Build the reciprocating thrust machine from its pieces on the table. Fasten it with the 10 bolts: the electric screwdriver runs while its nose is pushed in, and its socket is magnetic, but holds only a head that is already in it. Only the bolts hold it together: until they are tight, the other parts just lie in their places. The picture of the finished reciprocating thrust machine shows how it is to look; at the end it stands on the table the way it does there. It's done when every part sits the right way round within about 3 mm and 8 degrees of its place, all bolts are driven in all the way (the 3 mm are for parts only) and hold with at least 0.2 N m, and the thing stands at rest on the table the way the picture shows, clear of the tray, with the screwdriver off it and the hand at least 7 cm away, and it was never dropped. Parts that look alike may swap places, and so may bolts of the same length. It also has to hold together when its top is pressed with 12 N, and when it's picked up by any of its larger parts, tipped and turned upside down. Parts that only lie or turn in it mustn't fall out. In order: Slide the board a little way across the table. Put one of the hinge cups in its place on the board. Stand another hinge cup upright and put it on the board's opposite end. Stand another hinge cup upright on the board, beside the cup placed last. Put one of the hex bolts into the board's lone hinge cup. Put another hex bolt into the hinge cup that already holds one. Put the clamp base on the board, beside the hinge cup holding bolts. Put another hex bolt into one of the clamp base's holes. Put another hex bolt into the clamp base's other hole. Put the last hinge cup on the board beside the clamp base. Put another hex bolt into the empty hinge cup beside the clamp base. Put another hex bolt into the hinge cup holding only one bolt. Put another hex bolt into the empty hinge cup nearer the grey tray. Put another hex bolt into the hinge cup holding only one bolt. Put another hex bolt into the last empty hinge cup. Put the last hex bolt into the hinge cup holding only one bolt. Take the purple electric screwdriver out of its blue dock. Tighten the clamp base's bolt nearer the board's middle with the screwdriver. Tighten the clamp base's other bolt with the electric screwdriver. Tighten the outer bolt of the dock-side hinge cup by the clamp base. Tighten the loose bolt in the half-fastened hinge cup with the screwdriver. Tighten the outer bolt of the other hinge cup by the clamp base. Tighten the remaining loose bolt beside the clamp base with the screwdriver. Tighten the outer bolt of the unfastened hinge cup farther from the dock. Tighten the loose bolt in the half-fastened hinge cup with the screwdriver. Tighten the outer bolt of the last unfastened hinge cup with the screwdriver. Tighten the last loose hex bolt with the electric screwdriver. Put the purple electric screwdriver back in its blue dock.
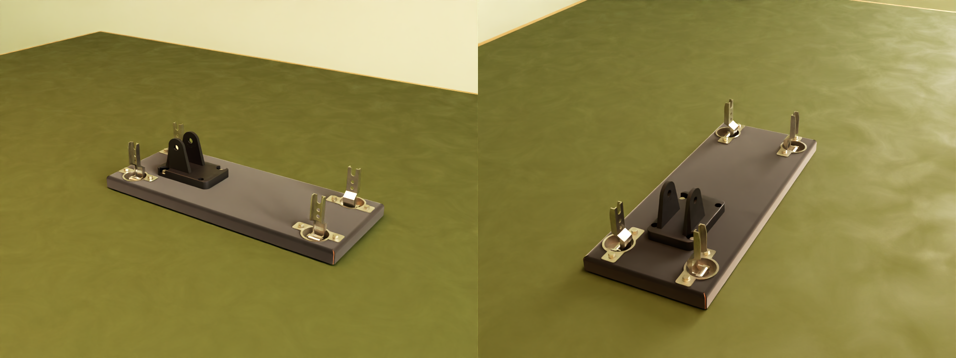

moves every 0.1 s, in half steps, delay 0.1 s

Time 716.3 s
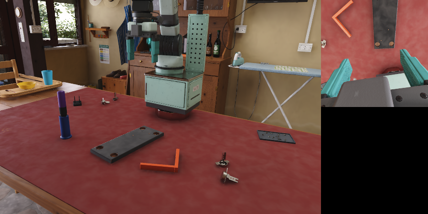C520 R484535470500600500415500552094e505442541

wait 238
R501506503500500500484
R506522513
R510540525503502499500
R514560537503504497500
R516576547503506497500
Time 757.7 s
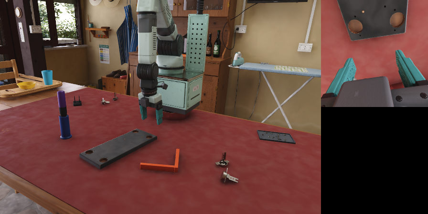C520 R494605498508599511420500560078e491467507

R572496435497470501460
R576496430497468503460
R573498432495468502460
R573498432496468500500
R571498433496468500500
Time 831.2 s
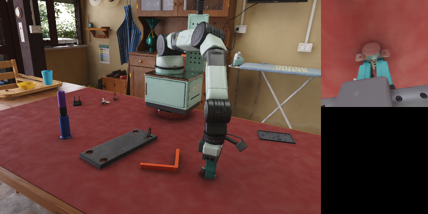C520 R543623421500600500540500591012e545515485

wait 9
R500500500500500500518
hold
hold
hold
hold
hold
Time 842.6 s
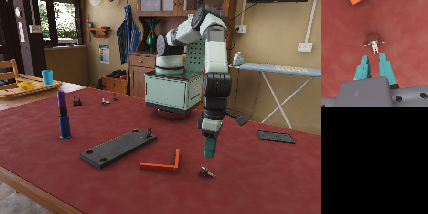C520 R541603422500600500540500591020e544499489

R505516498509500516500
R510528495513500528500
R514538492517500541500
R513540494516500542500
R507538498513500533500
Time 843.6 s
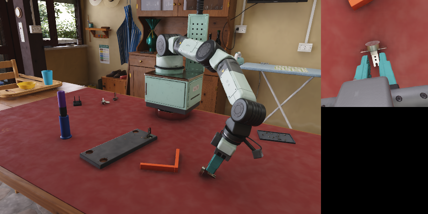C520 R543617421466593515541500591020e551532487

R498506499
R498504499
hold
hold
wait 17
R499502502501500503500
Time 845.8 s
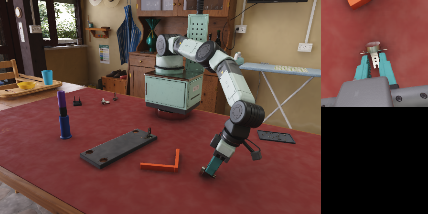C520 R543618421466593515541500591020e551532487

R499504502
R497506501501500503500
R496508500
R497510501
R497510501
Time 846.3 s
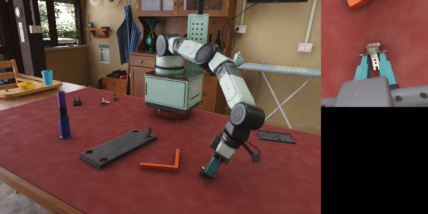C520 R542620421464592516540500591020e550535487

R497508501
R497508501
R497506501
R497506501
hold
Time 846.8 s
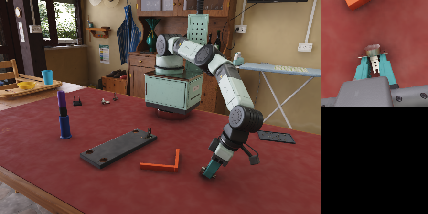C520 R542622422464592516541500591020e550536486

hold
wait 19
R500500500500500500480
hold
hold
hold
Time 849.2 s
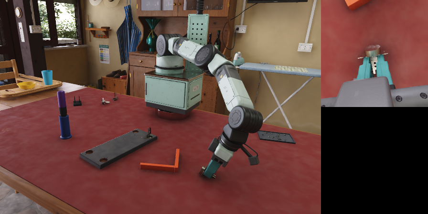C520 R542622422464592516541500591013e550536487

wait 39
R500498500
R499484502
R499470504500498500500
R499472502500484500500
R498486499498468499500
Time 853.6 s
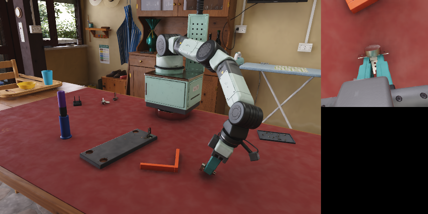C520 R541618422464592515539500592012e552532487

R501494498499452497500
R500496496500440496500
R502496494500434494500
R503496497501432492500
R505498498502432490500
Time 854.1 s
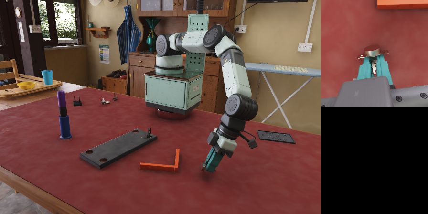C520 R541617421466594494483500598012e558514491

R505498498504434489500
R504496500506434490500
R504496500507432488500
R504498500511434487500
R504498501513434488500
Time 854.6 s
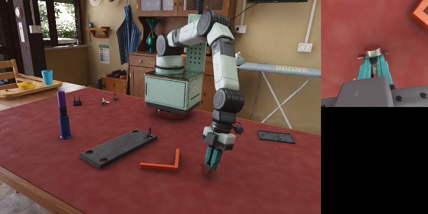C520 R543616421483597484433500574012e550504490

R505498504515434489500
R504498506517432489500
R504498506520434493500
R502498507521434495500
R501498509525436497500
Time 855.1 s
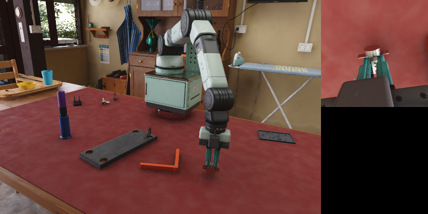C520 R544616422499600494402500522012e533501485

R498498510526436499500
R498500510525436503500
R496500509526436506500
R495500509526436510500
R493498506527438514500
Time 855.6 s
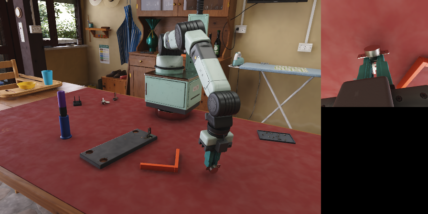C520 R543615425494598517407501463012e527512481

R492498505525438518500
R492496505524438520500
R492496505521438523500
R490496503520440527500
R490496498518440531500
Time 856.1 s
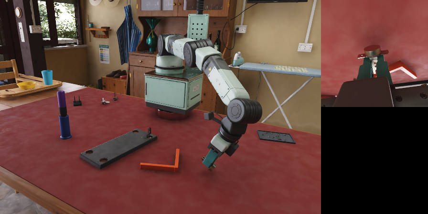C520 R541614426464590526443501418012e537528482

R489496496513442533500
R490496494509442533500
R492494493506440534500
R492492493503440537500
R493492491498442538500
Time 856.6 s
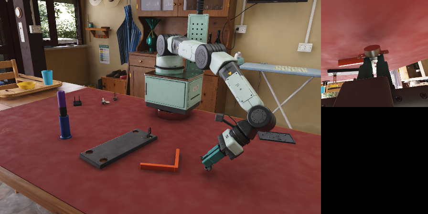C520 R538613425430571505494501400012e550532486

R495492490496442539500
R498492489491444540500
R501492487486446536500
R502492488485448535500
R502496494486460527500
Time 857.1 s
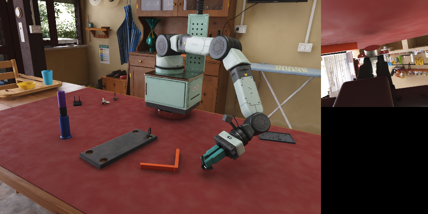C520 R537610421419538456548501412012e569525497

R503504499489474517500
R502512501493486508500
R499522502
R499522502
R501514503
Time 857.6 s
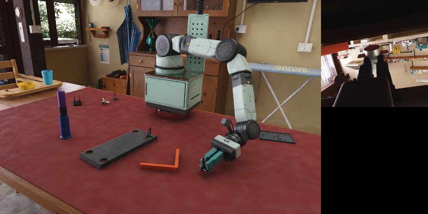C520 R537613421423529443559500419012e574529501

R502508501
R500506500
hold
hold
hold
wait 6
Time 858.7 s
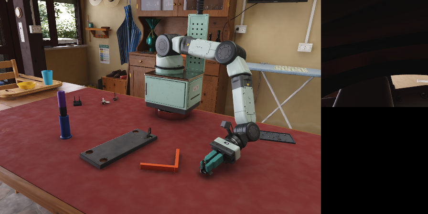C520 R538615421423529444559500419012e573531501

hold
R500502500
R500504500
R500504500
R500504500
R500504500
R500504500
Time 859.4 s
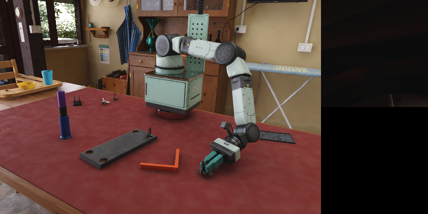C520 R538616421423529444559500419012e573532500

R500504500
R500504500
R500506500
R500500500
hold
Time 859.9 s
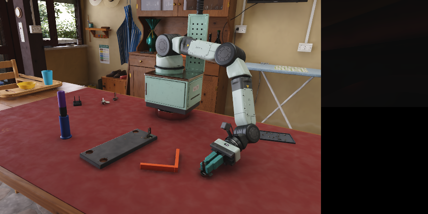C520 R538616421423529444559500419012e573533501

hold
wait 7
R500500500500500500518
hold
hold
hold
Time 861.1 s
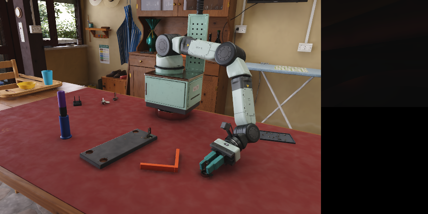C520 R538616421423529444559500419026e573533500

hold
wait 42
R507490505
R515474512501498498500
R517458511505500493500
R509450505511502487500
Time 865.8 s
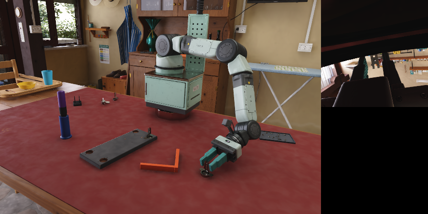C520 R540612423424532444560500420030e575526502

R496458499523504473500
R489472496535504458504
R490482494542502447500
R495490496543500444500
R498490499543500444500
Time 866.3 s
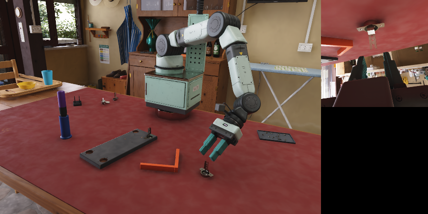C520 R539605422443573461558503419034e555499494

R500490500541500443500
R503492499539500442500
R504490501538500444500
R504490501532500455500
R502494501524500464500
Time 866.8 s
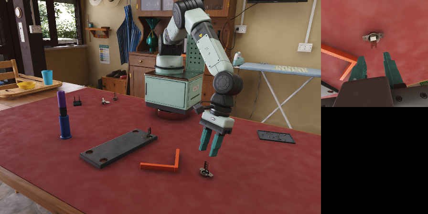C520 R540602423483598489559502420034e525493487

R504498501516500476500
R500498500510502485500
R502500501505500491500
R499500502504500495500
R500500500501500496500
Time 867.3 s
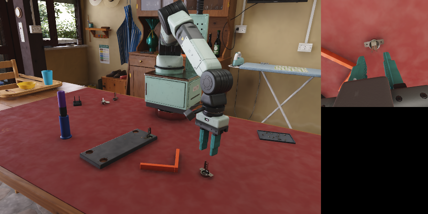C520 R540601423499600500560501420034e512497484

hold
hold
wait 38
R498510499
R496526499
R496542500
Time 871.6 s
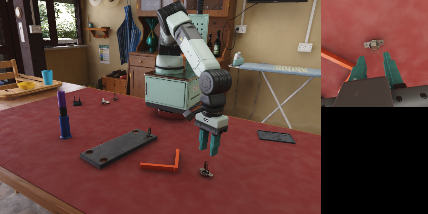C520 R540603423500600500560500420034e511499484

R497550501
R497548501
R498536499
R500524500
R500514500
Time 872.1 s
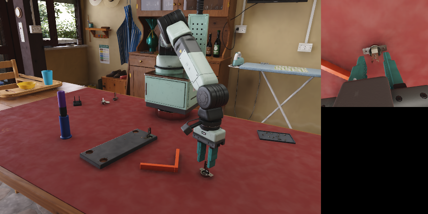C520 R539613423500600501560500420034e511506482

R500510500
hold
R500504500
hold
hold
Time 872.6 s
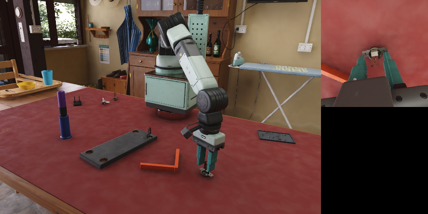C520 R539616423500600500560500420034e512507481

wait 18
R500500500500500500466
hold
hold
hold
hold
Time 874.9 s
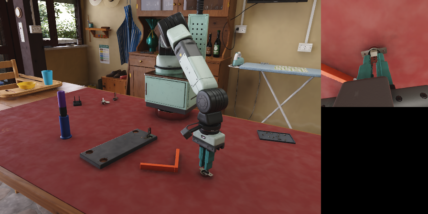C520 R539616423500600500560500420012e512507481

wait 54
R500496500
R498480499
R493462502
R476448508501508498500
R452444514501518498500
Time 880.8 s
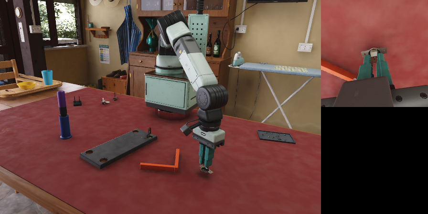C520 R539612423500600500560500420012e511504482

R426460519501528496500
R412478522502534494500
R403488525500536494500
R403490525500536494500
R403492525502536494500
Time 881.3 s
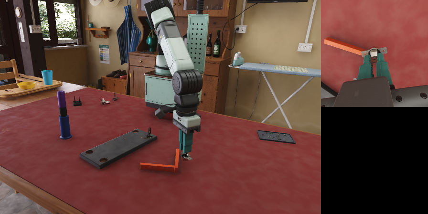C520 R519603428504600500537498407012e497492488

R400492526502536494500
R405492526500534494500
R405492524500534496500
R405492526500536496500
R402492527500536494500
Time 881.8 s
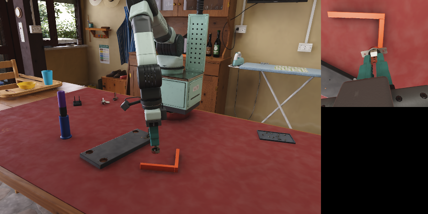C520 R494600435509600498505498400012e481487496

R404490528500536494500
R405492526500536494500
R403492525500536496500
R401492524500536496500
R403490525498536493500
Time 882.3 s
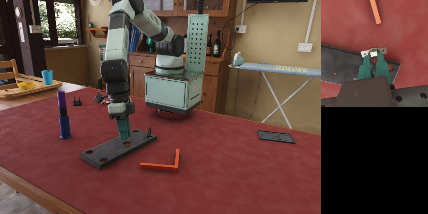C520 R465598442514599493468498405012e464485507

R403492525498534493500
R405492524500534496500
R417496522500532496500
R435506518500526496500
R453520512500518496500
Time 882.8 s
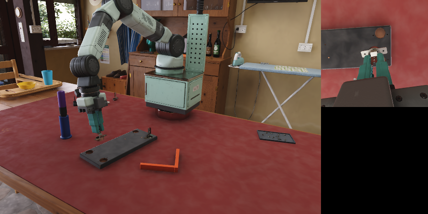C520 R443596448516598489443500418012e455487514

R472534506
R485544505
R496540500
R499530497
R501518498
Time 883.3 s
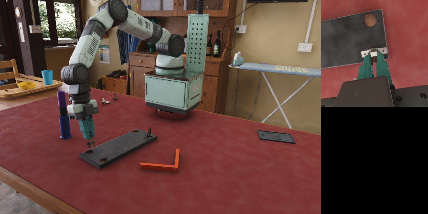C520 R436605450517598487436501423012e450494515

R500510500
R500506500
R500506500
hold
hold
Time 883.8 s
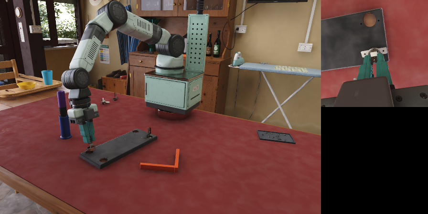C520 R436608450517598487437501423012e450497514

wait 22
R497500501
R494504504
R493506506
R493506506
R493506506
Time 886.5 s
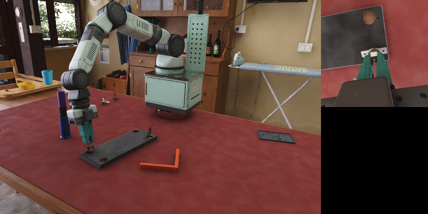C520 R435609450517598487437501423012e449497514

R493506506
R494508504
R497508501
R500508500
R502506501
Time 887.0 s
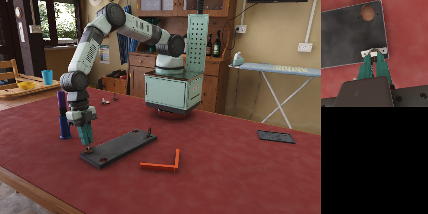C520 R433611451517598487437501423012e448498515

R502506501
R499504502
R497504501
R497502503501500503500
R497502501502500505500
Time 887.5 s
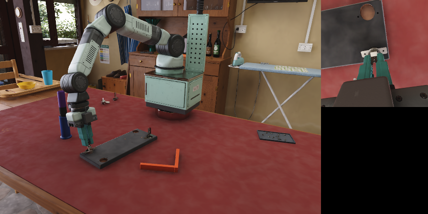C520 R433612452516598487437501423012e448499514

R500502500507500509500
R501500498510500512500
R503500499510500512500
R503500499510500512500
R503502497510500512500
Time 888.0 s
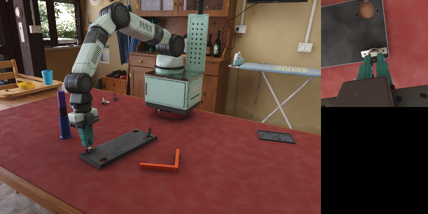C520 R433612452508600494437500423012e453498510

R503504497510500512500
R503504497
R501506498
R500506500
R500506500
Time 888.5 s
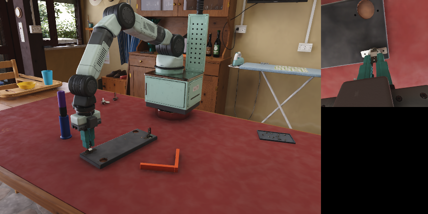C520 R434614451501600500437500423012e459498504

hold
R501504498
hold
hold
R501506498500500500500
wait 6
R501506498500500500514
R501506498500500500510
hold
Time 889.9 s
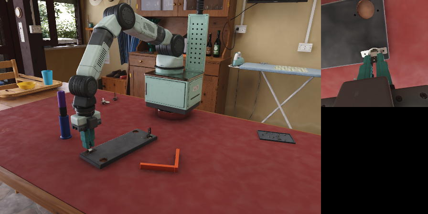C520 R434614451501600500436500423012e459498504

hold
R500500500
hold
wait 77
R500494500
R500476500
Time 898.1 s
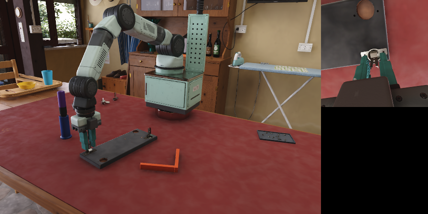C520 R434614451501600500436500423022e459499504

R499460504500502500500
R498454516500506500500
R497458535500512500500
R494474562500522500500
R491494584500532500503
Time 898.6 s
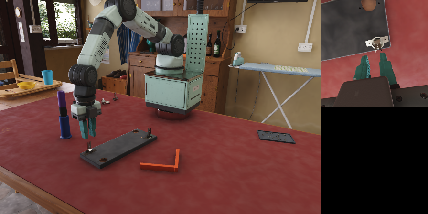C520 R433604458500600500430500429022e459487510

R489500601500538500500
R489500607500538500500
R490498610501538498495
R490498610501538498500
R491498608502538501500
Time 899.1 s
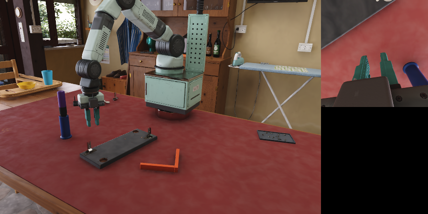C520 R431604483501600499411500454020e458478519

R490500605502538501500
R490500605500540500500
R491500603501538498500
R489498607501538498500
R491500608500538500500
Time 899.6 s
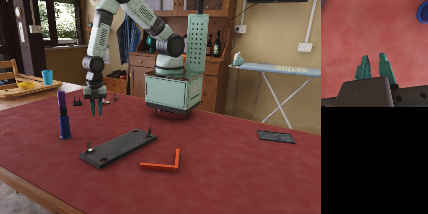C520 R428604511500600500401500488020e454471531

R488498609500540500500
R489498603500538500500
R490498605502538501500
R490500605503538499500
R490500610501538498500
